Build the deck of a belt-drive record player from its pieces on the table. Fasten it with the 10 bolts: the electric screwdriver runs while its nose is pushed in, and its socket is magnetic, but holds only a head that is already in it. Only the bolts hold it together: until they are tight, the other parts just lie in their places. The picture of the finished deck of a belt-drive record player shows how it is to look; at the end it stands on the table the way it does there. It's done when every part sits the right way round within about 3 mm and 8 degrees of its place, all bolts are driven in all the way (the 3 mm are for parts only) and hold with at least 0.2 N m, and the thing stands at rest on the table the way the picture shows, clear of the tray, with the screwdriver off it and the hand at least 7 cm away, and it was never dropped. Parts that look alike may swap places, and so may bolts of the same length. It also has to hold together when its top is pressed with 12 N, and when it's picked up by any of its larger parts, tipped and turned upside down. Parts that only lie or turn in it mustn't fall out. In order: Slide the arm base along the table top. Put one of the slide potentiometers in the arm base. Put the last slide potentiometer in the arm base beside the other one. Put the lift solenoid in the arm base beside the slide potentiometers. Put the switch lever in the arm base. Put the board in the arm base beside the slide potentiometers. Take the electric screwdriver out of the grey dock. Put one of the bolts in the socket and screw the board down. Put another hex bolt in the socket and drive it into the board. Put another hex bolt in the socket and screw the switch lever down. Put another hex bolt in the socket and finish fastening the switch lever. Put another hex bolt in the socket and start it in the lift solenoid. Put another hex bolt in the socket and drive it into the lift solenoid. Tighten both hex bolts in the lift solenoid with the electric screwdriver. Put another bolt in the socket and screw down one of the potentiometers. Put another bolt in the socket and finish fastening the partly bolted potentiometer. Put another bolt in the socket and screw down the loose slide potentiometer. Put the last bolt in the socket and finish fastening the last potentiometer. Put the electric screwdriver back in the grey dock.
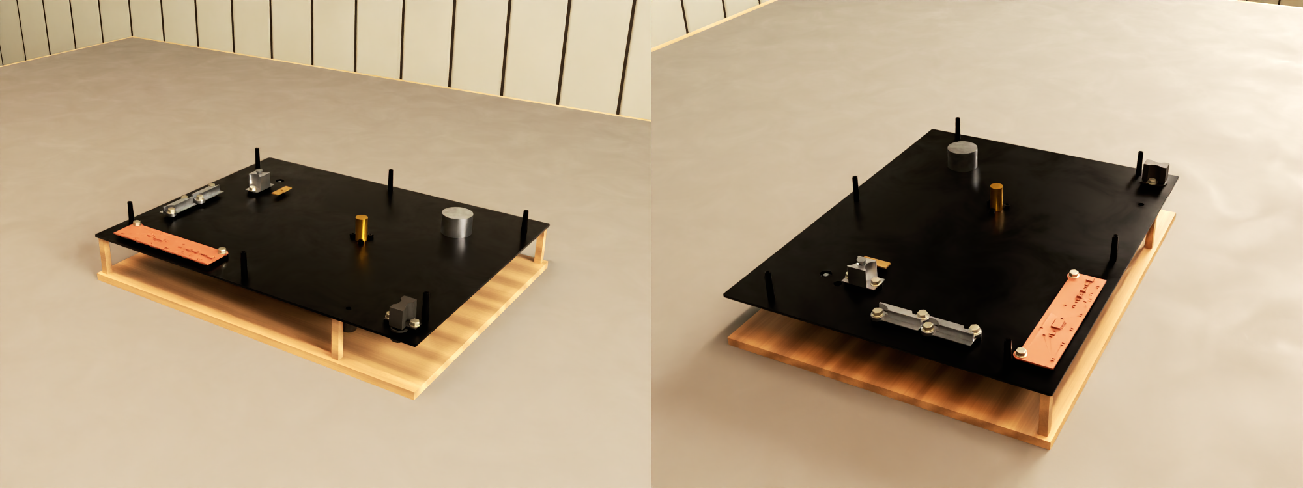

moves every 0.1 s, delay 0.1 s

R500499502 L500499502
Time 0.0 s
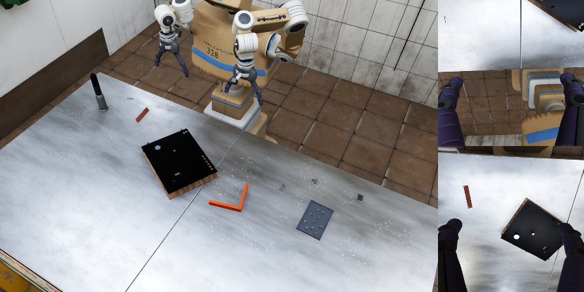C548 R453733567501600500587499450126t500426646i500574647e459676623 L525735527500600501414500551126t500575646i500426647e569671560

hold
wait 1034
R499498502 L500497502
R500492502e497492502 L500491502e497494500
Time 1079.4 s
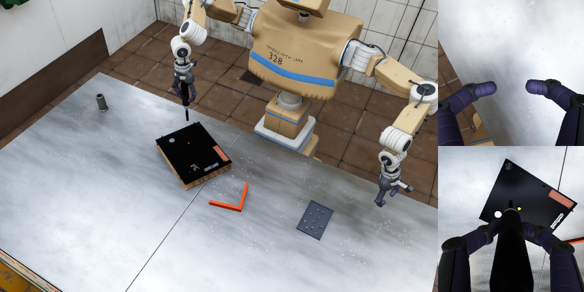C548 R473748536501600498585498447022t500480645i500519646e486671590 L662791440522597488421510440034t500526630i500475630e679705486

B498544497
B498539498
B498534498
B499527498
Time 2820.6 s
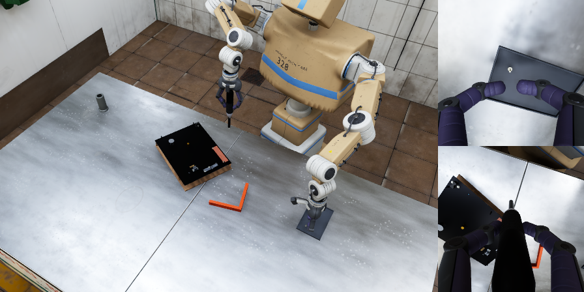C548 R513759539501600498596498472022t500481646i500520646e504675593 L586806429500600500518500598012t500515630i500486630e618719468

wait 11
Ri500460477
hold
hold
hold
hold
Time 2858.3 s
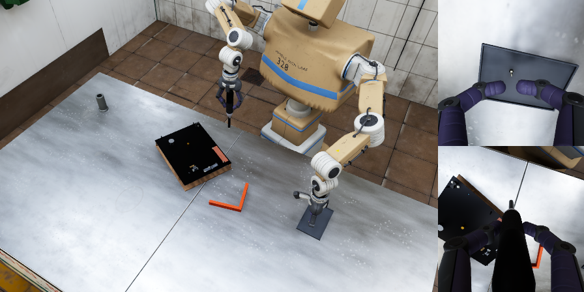C548 R513759539501600498596498472022t500482646i500520646e504675593 L588806432500600501530499595011t500514630i500486631e626719466

hold
hold
hold
hold
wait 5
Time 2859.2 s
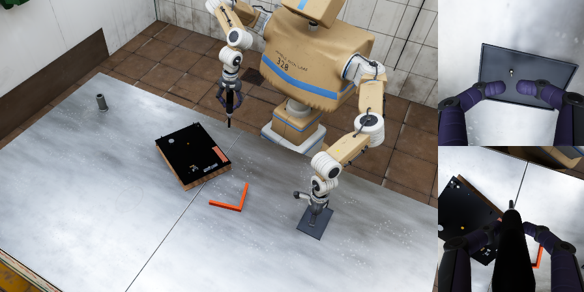C548 R513759539501600498596498472022t500482646i500520646e504675593 L588806432500600501530499595011t500514630i500486631e626719466

hold
hold
hold
hold
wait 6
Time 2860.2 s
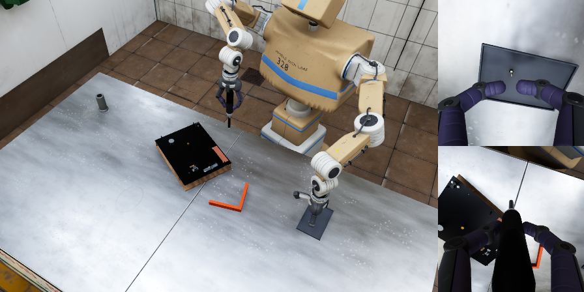C548 R513759539501600498596498472022t500482646i500520646e504675593 L588806432500600501530499595011t500514630i500486631e626719466

hold
hold
hold
hold
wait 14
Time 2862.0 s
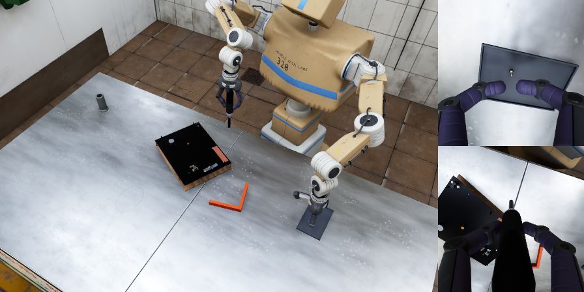C548 R513759539501600498596498472022t500482646i500520646e504675593 L588806432500600501530499595011t500514630i500486631e626719466

hold
hold
hold
hold
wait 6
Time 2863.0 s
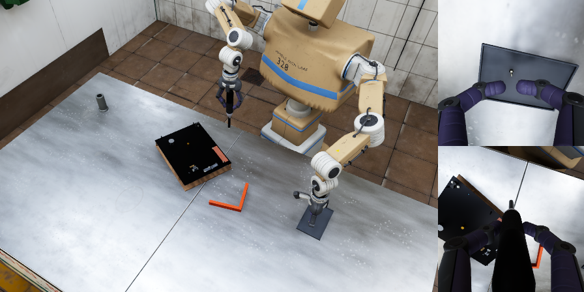C548 R513759539501600498596498472022t500482646i500520646e504675593 L588806432500600501530499595011t500514630i500486631e626719466

hold
hold
hold
hold
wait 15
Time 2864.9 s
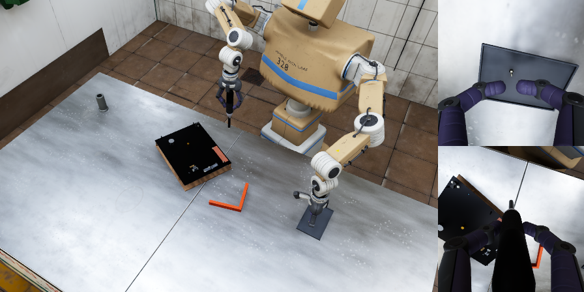C548 R513759539501600498596498472022t500482646i500520646e504675593 L588806432500600501530499595011t500514630i500486631e626719466

hold
hold
hold
hold
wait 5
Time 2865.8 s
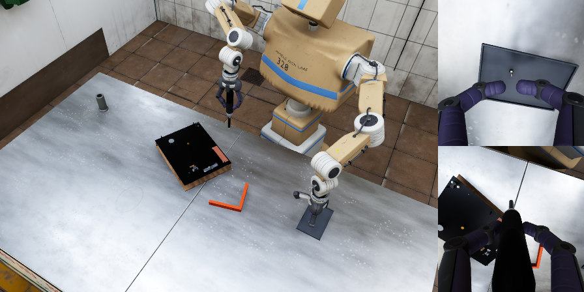C548 R513759539501600498596498472022t500482646i500520646e504675593 L588806432500600501530499595011t500514630i500486631e626719466

hold
hold
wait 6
L501499502
L501504503
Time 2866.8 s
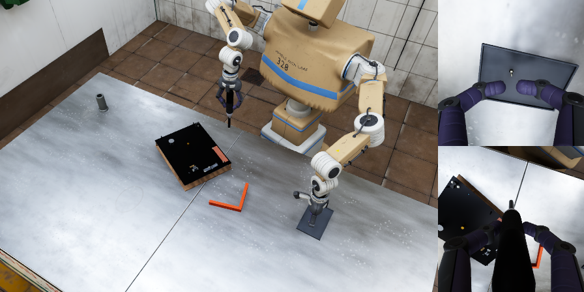C548 R513759539501600498596498472022t500482646i500520646e504675593 L588806432500600501530499595011t500514630i500486631e626719466

L501509504t500499500i500501499
L501511504i500501500
L501512503
L501510503
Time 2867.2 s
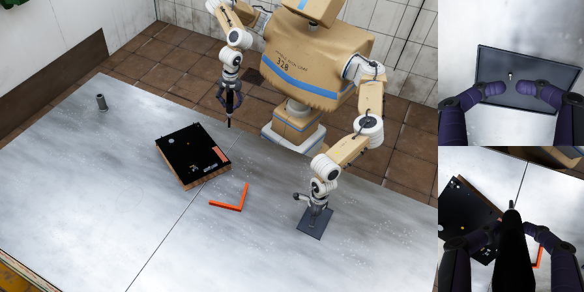C548 R513759539501600498596498472022t500482646i500520646e504675593 L589810433501600501530499595010t500514630i500487631e626722466

L501507503
L501504503
hold
hold
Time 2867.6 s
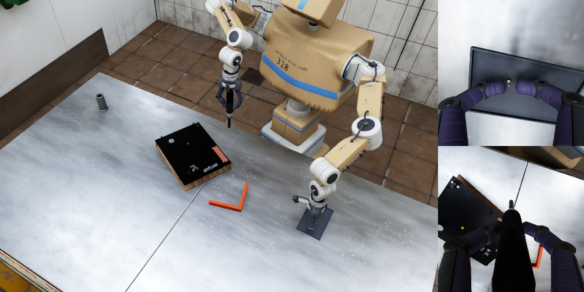C548 R513759539501600498596498472022t500482646i500520646e504675593 L589814433501600501530499595010t500513630i500487631e625723466

hold
hold
hold
hold
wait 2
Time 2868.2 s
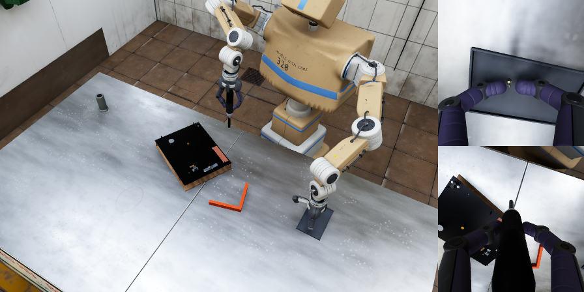C548 R513759539501600498596498472022t500482646i500520646e504675593 L589814433500600501530499595010t500513630i500487631e626723466

hold
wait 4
L501498502
L502498501
L502498500
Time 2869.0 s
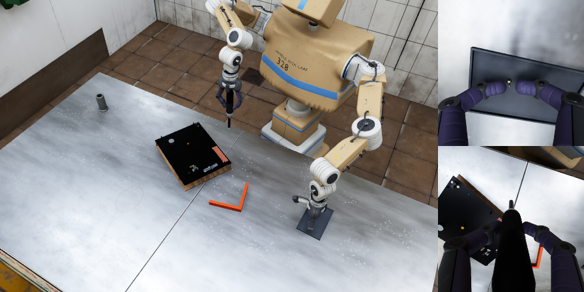C548 R513759539501600498596498472022t500482646i500520646e504675593 L589814433500600501530499595010t500513630i500487631e626723466

hold
hold
hold
hold
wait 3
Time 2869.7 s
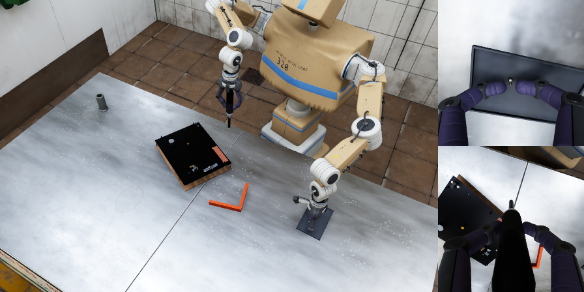C548 R513759539501600498596498472022t500482646i500520646e504675593 L589814433500600501530499595010t500513630i500487631e625723466

hold
hold
hold
hold
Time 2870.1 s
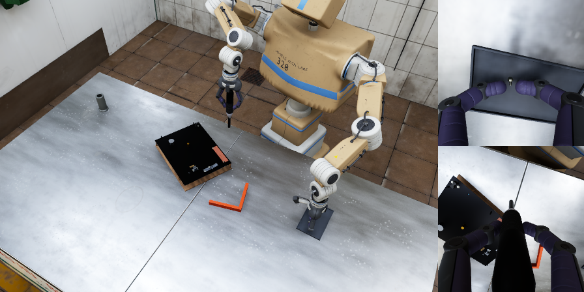C548 R513759539501600498596498472022t500482646i500520646e504675593 L589814433500600501530499595010t500513630i500487631e625723466

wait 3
L501499502
hold
L500500502
L500500502
L501501502
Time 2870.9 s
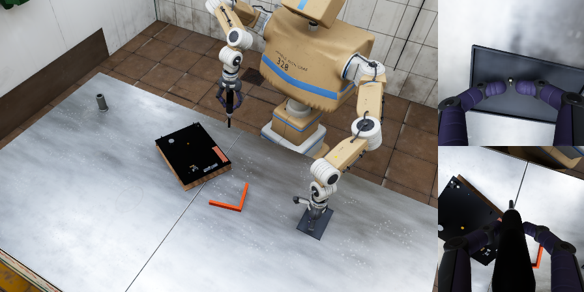C548 R513759539501600498596498472022t500482646i500520646e504675593 L589814433500600501530499595010t500513630i500487631e625724466

L501501502
L501498502
hold
hold
hold
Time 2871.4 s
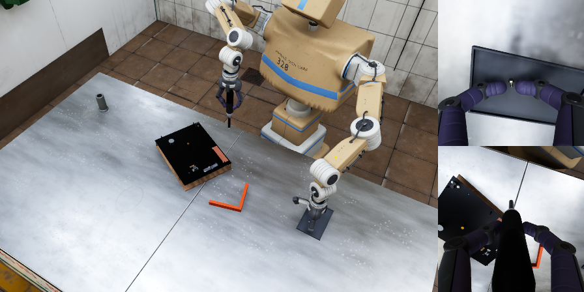C548 R513759539501600498596498472022t500482646i500520646e504675593 L589815432500600501530499595009t500513630i500487631e625724466

hold
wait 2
Li500499500
hold
hold
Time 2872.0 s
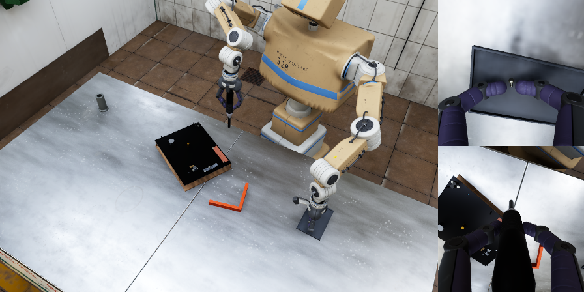C548 R513759539501600498596498472022t500482646i500520646e504675593 L589815432500600501530499595009t500513630i500487630e625724466

Lt500495500i500505500
hold
hold
Lt500496500i500505500
L501499503i500505500
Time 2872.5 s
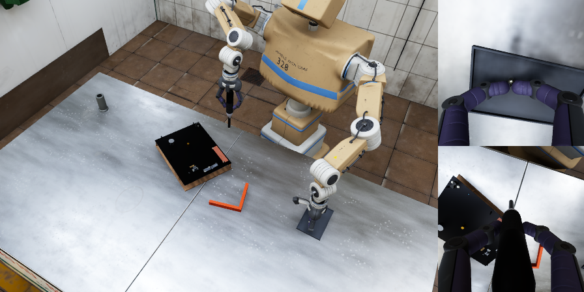C548 R513759539501600498596498472022t500482646i500520646e504675593 L589815432500600501530499595001t500509630i500491630e625724466

Lt500501500i500501500
Lt500500499i500503498
hold
Lt500498499
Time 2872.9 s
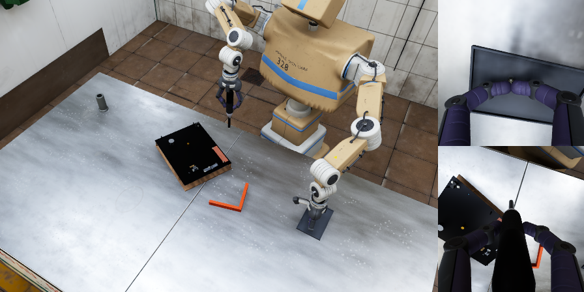C548 R513759539501600498596498472022t500482646i500520646e504675593 L589815432500600500530499595000t500508630i500494630e625724466

hold
hold
hold
hold
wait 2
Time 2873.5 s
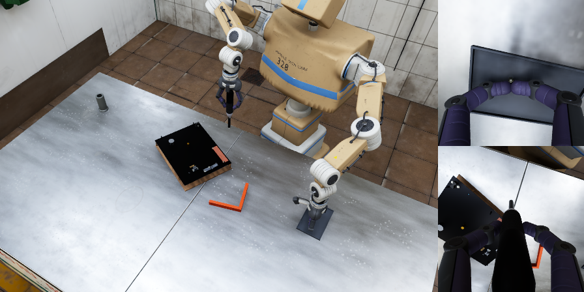C548 R513759539501600498596498472022t500482646i500520646e504675593 L589815433500600501530499595000t500508630i500494630e625724466

hold
hold
hold
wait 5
Le494521504
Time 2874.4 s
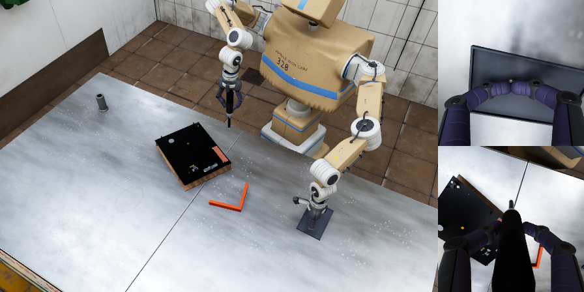C548 R513759539501600498596498472022t500482646i500520646e504675593 L589815432500600501530499595000t500508630i500494630e625724466

hold
hold
hold
L501493503t500497498i500506497
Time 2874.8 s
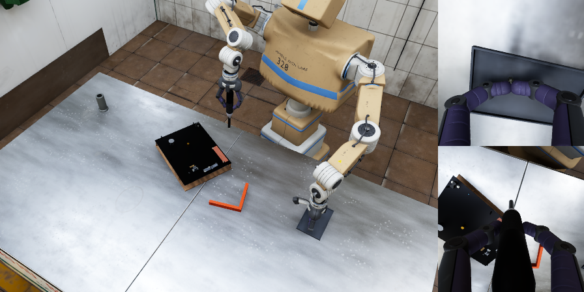C548 R513759539501600498596498472022t500482646i500520646e504675593 L589815432500600501530499595000t500507629i500493630e625729467

L501483503t500496497i500508496
L501477503e502485497
L502478503
L502484502
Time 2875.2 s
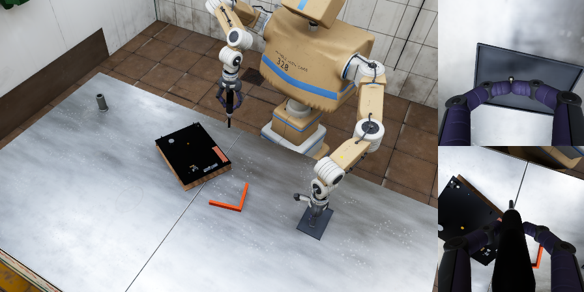C548 R513759539501600498596498472022t500482646i500520646e504675593 L589808433500600500530500595000t500508629i500494630e627724465

hold
L500497502
hold
hold
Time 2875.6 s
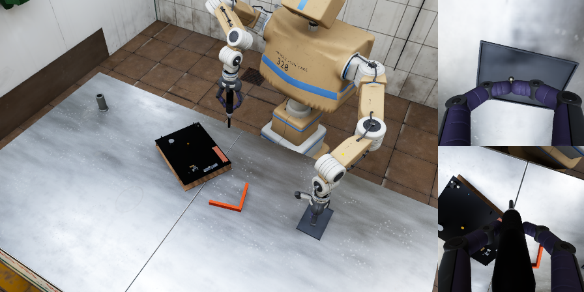C548 R513759539501600498596498472022t500482646i500520646e504675593 L589806432500600501530499595000t500508629i500494630e627723465

hold
hold
hold
hold
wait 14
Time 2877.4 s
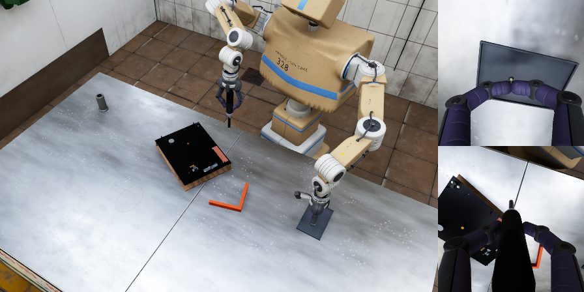C548 R513759539501600498596498472022t500482646i500520646e504675593 L589806433500600501530499595000t500508629i500494630e627723465

hold
hold
hold
hold
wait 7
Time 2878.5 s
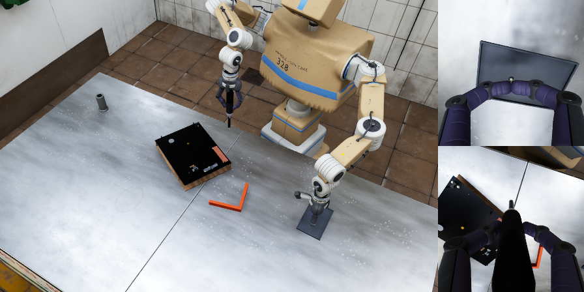C548 R513759539501600498596498472022t500482646i500520646e504675593 L589806433500600501530499595000t500508629i500494630e627723465

hold
hold
hold
hold
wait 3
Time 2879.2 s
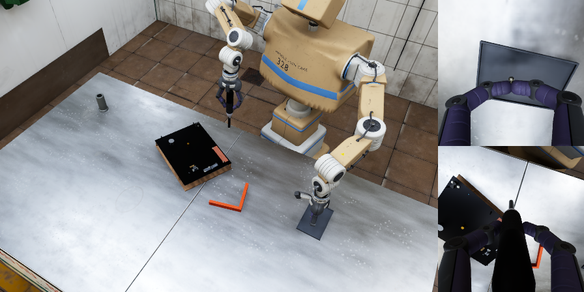C548 R513759539501600498596498472022t500482646i500520646e504675593 L589806433500600501530499595000t500508629i500494630e627723465

hold
hold
Lt500495498
hold
hold
Lt500496497i500508495
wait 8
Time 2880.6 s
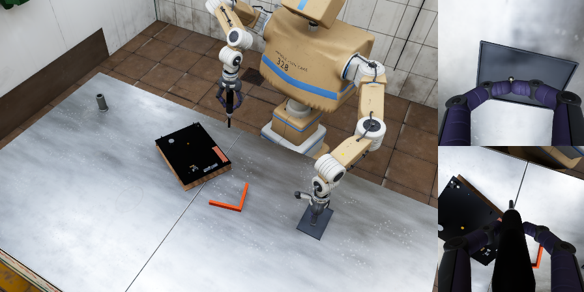C548 R513759539501600498596498472022t500482646i500520646e504675593 L589806433500600501530499595000t500507630i500494631e627723465

hold
hold
hold
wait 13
L501494503e497494500
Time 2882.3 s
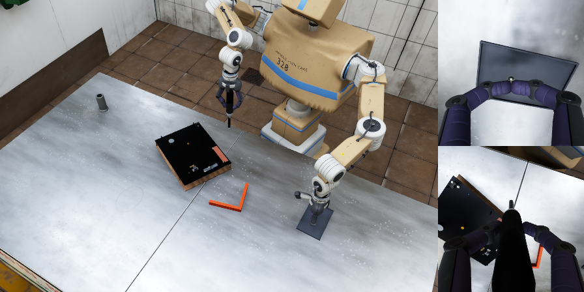C548 R513759539501600498596498472022t500482646i500520646e504675593 L589806433500600501530499595000t500507630i500494631e627723465

L500486503
L500477503e499482500
L501469502
L501467501e497476501
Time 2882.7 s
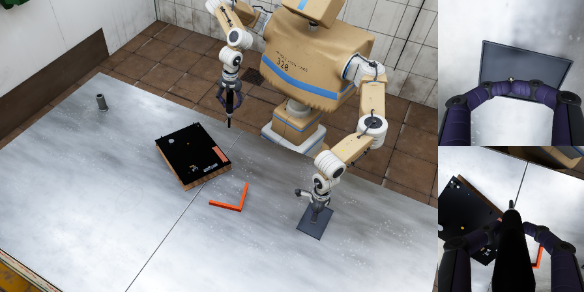C548 R513759539501600498596498472022t500482646i500520646e504675593 L589800433500600500530500595000t500507630i500494631e629716465

Re500500497 L500473502
L500483502
L500491502
hold
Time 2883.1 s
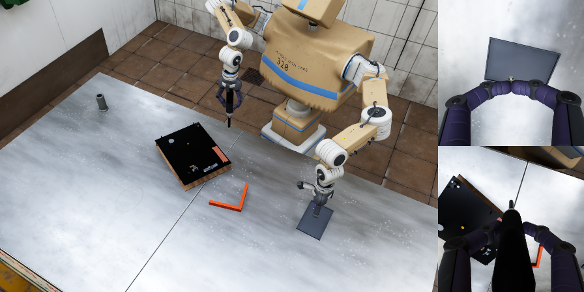C548 R513758539501600498596498472022t500482646i500520646e504675593 L589790432500600500530500596000t500507630i500494631e628710465

hold
hold
hold
hold
hold
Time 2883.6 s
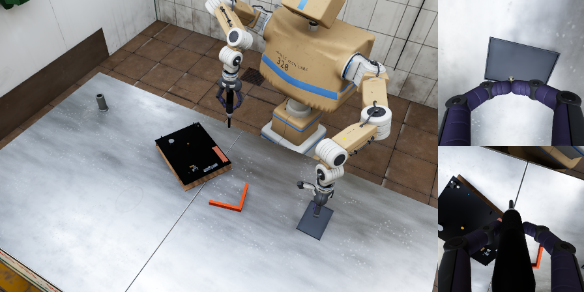C548 R513759539501600498596498472022t500482646i500520646e504675593 L589790432500600501530499595000t500507630i500494631e628710465

hold
B500501506
B499504521
B498507538
B497510551
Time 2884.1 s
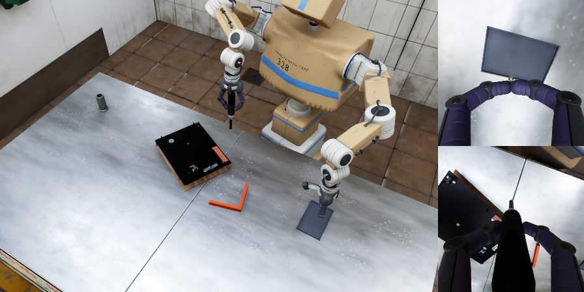C548 R517759533502600498597498477022t500482646i500520646e505675586 L600790431501600500524499597000t500507630i500494631e637710466

B496511556
B496510553
B498507539
B499504522
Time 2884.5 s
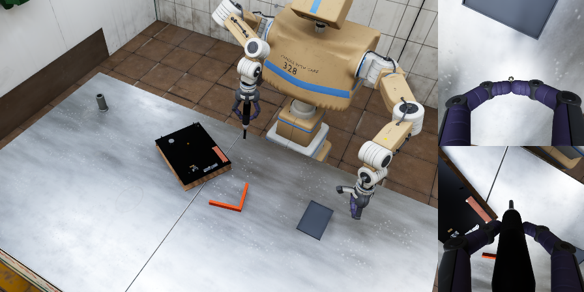C548 R531758520501600498600498492022t500482646i500520646e511675571 L627791431500600501510499600000t500507630i500494631e659710471

B500503515
B500505524
B500508540
Li500508494 B501511552
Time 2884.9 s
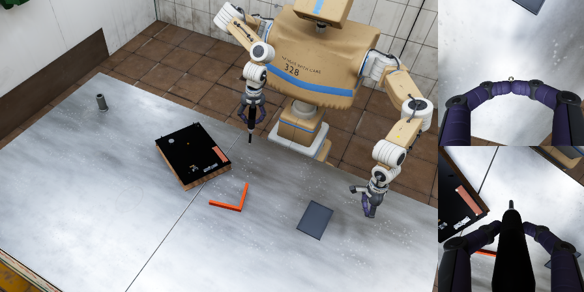C548 R535759515502600498600498497022t500482646i500520646e513675566 L637790432501600501504499600000t500507630i500494631e665710473

B501511556
B501510550
Lt500496498 B501507536
B500503517
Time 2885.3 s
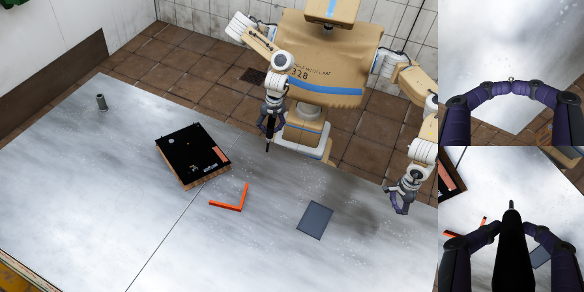C548 R553758502502600499599498513022t500482646i500520646e522675547 L666791436500600501488499599000t500507630i500494630e688710482

hold
hold
L500498502500499500500
hold
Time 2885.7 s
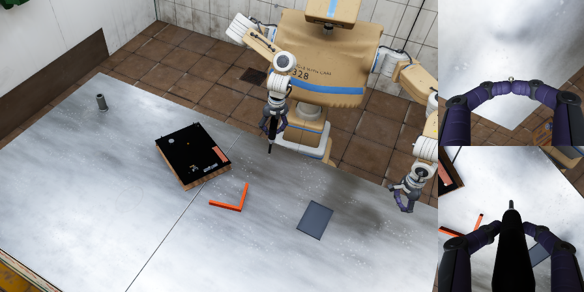C548 R553759501502600498599498514022t500482646i500520646e523675547 L667790437500600501487499599000t500507630i500494630e689710483

hold
hold
hold
hold
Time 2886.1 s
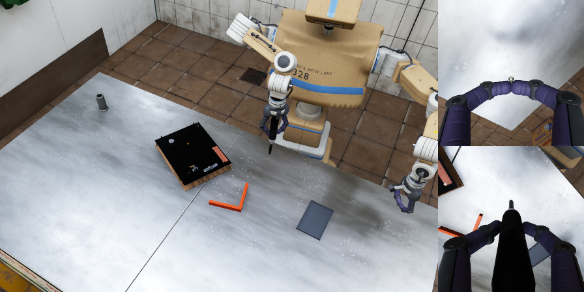C548 R553759501502600499599498514022t500482646i500520646e523675547 L667790437500600501486499599000t500507630i500494630e689710483

hold
hold
hold
hold
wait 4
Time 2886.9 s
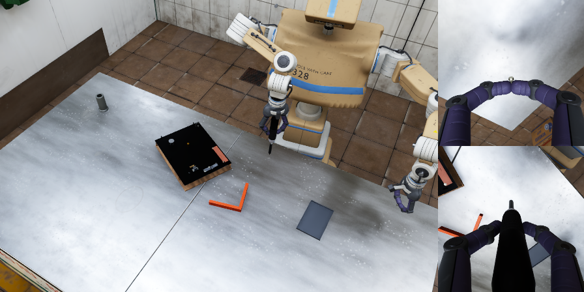C548 R553759501502600499599498514022t500482646i500520646e523675547 L667790436500600501486499599000t500507630i500494630e689710483

hold
hold
hold
hold
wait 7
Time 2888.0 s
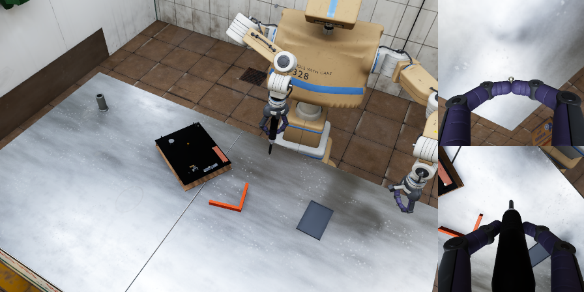C548 R553759501502600499599498514022t500482646i500520646e523675547 L667790436500600501486499599000t500507630i500494630e689710483

hold
hold
hold
hold
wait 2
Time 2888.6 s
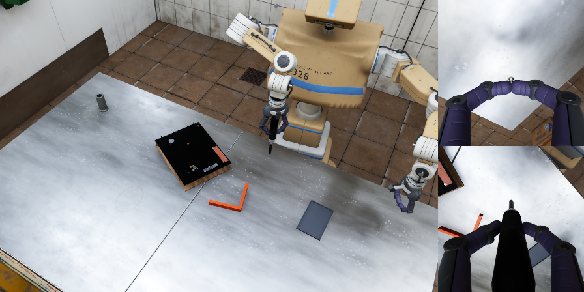C548 R553759501502600499599498514022t500482646i500520646e523675547 L667790436500600501486499599000t500507630i500494630e689710483

hold
hold
hold
hold
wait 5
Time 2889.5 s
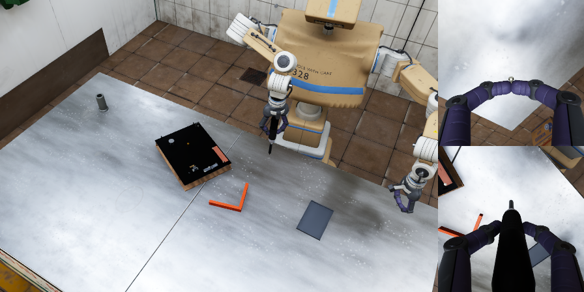C548 R553759501502600499599498514022t500482646i500520646e523675547 L667790436500600501486499599000t500507630i500494630e689710483

hold
hold
hold
hold
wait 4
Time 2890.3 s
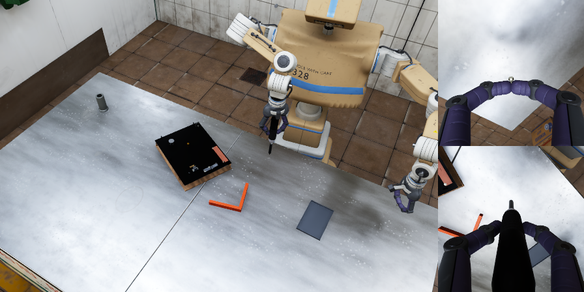C548 R553759501502600499599498514022t500482646i500520646e523675547 L667790436500600501486499599000t500507630i500494630e689710483

hold
hold
hold
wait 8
R494498502500501500500
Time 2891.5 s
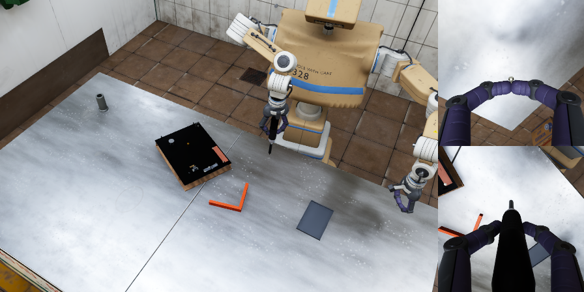C548 R553759501502600499599498514022t500482646i500520646e523675547 L667790436500600501486499599000t500507630i500494630e689710483

R485499502500504500500
R475500500500507500500
R466502498500509500500
R462502498500511500500
